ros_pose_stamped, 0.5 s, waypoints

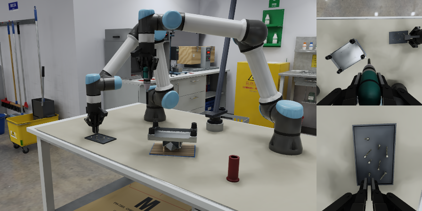R 542 -432 45, -1 0 -100, 100 3 -1, 7. L 436 -145 357, 0 0 -100, -1 -100 0, 35. Camera 1437 779 503, -74 -63 -22, -65 76 0
right_pose: {position: {x: 0.5418, y: -0.4320, z: 0.0446}, orientation: {x: -0.697, y: -0.717, z: 0.001, w: 0.005}}
right_gripper: {position: 0.0068}
left_pose: {position: {x: 0.4364, y: -0.1446, z: 0.3571}, orientation: {x: -1.000, y: 0.004, z: 0.002, w: 0.001}}
left_gripper: {position: 0.0351}

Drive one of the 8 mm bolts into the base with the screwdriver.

right_pose: {position: {x: 0.5421, y: -0.4324, z: 0.0387}, orientation: {x: -0.703, y: -0.711, z: 0.001, w: 0.002}}
right_gripper: {position: 0.0084}
left_pose: {position: {x: 0.4368, y: -0.1446, z: 0.3581}, orientation: {x: -1.000, y: 0.003, z: 0.002, w: 0.000}}
left_gripper: {position: 0.0252}
